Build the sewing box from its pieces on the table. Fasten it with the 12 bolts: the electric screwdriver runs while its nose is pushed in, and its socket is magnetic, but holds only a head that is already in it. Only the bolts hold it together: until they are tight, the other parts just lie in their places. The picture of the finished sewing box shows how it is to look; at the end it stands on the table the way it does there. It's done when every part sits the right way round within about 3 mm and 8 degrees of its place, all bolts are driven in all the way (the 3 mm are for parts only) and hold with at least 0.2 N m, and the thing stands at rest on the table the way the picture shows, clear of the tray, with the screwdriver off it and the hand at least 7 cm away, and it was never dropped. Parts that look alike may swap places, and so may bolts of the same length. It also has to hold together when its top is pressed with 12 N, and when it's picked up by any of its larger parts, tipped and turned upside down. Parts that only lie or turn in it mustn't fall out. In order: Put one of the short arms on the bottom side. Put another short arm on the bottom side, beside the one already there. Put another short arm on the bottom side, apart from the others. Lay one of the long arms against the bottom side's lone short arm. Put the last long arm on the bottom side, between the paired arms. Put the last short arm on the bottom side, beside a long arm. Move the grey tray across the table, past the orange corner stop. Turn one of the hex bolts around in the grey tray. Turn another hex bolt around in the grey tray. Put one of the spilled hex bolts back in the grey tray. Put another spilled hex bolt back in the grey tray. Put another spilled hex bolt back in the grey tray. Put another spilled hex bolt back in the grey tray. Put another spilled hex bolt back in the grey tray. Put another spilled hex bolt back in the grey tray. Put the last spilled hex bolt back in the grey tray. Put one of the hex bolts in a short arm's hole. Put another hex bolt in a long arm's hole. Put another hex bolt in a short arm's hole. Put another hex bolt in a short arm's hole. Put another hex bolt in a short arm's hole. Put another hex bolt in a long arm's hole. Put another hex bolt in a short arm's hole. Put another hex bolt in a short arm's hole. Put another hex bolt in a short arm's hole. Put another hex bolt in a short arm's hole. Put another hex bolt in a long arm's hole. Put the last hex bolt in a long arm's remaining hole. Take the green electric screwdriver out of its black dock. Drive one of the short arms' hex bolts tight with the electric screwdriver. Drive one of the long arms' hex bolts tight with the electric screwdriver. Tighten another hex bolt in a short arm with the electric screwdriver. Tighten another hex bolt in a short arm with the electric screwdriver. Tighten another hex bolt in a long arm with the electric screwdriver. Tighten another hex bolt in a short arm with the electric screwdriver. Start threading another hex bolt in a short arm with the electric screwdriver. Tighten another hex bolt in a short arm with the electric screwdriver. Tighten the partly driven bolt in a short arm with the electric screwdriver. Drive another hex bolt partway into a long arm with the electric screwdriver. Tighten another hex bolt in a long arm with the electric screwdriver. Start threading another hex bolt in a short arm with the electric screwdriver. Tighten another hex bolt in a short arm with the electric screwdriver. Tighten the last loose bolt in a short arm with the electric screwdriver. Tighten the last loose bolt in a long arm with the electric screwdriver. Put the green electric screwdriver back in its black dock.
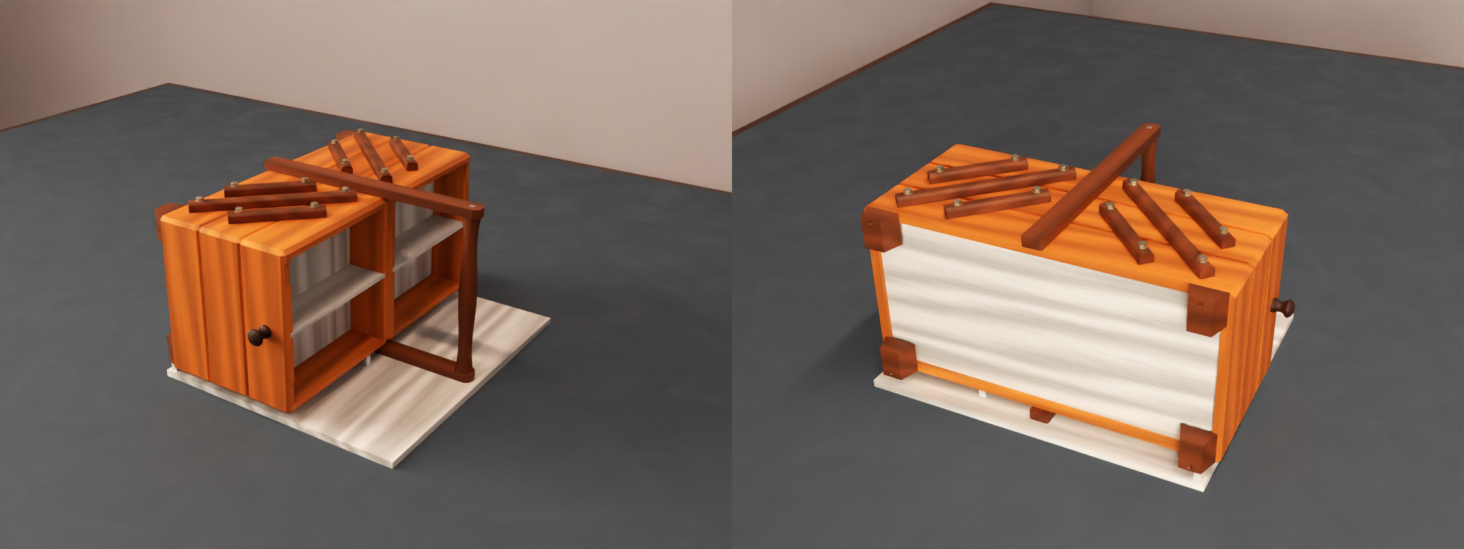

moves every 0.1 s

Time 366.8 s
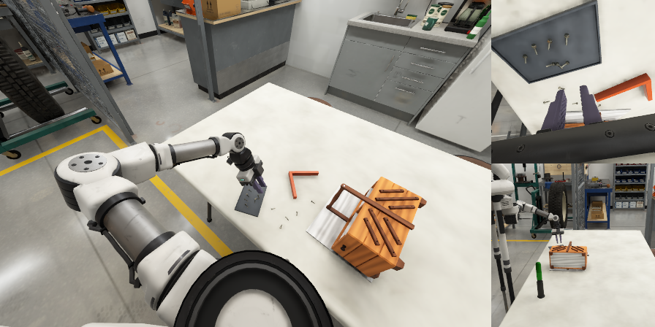C549 R518653352546587482538500593022e430571304 E505549

R550494494502508505500e529490534
R552497494502508505500
R552499494503507505500
R551500494503507505500
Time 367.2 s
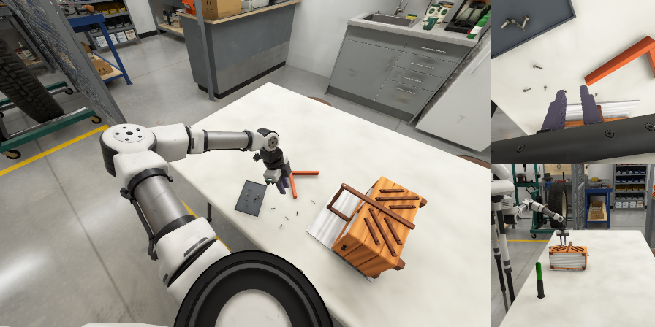C549 R539651350537591480548500588022e444566318 E505549

R549503493503507505500
R546506494503507504500
R542508495503506504500
R537509495503505503500
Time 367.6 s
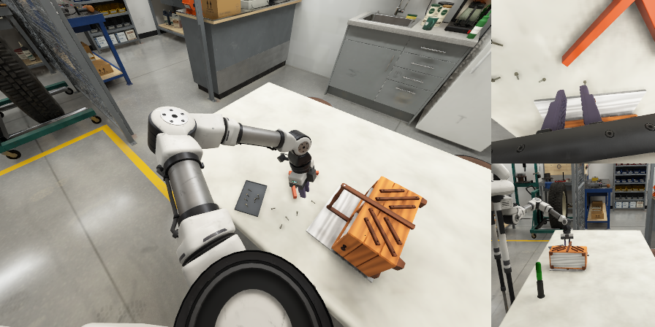C549 R560653347528594480557500582022e462564330 E505549

R531511496502504503500e531507515
R524512497502503502500
R516513499501502501500
R510512499
